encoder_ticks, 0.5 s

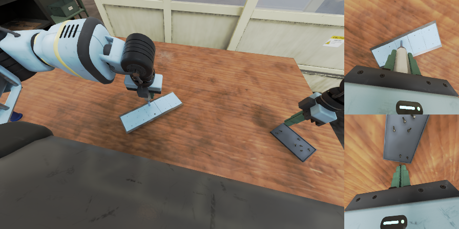R joints 134 61 -119 88 -73 73 131, 522 -408 827, -6 15 -99, -93 34 11, 2. L joints 123 40 -93 121 -106 96 90, 478 183 894, 26 18 -95, 18 -97 -14, 30. Torso joints 361. Base. Camera 197 15 1247, 51 12 -85, 22 -97 0
3568,2744,692,3047,1218,2875,3542,2,3444,2504,995,3427,845,3144,3074,30,361,0,0,2048

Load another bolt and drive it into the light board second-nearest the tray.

3522,2722,774,3061,1327,2891,3116,0,3498,2438,917,3510,770,3197,3218,14,353,0,0,2048
